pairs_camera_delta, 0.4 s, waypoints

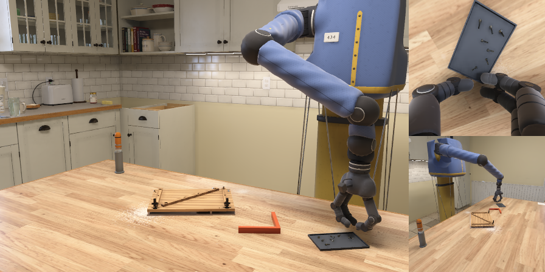R 461 279 1133, 0 98 19, -48 -17 86, 12, tips 0 -18 159, 15 16 160, -15 17 161. Base. Camera 523, 0 -98 -19

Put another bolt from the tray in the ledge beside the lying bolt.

position x=-5 y=+0 z=+0 rotation rx=+0.0 ry=-9.7 rz=-1.9 thumb thumb_x=+0 thumb_y=+0 thumb_z=-1 index index_x=+0 index_y=+0 index_z=+0 middle middle_x=+0 middle_y=+0 middle_z=+0 | base forward=+0 left=+0 turn_left=+0.0
